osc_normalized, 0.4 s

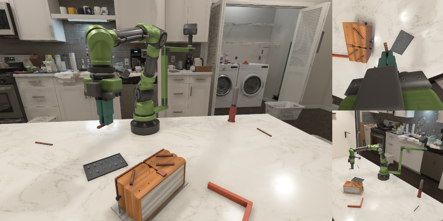R 220 -365 234, 1 -5 -100, -94 -33 1, 7. Camera 634 -599 417, -59 74 -33, 78 62 0

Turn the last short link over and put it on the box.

[0.536, 0.056, -0.188, 0.035, 0.013, 0.289, 1.00]
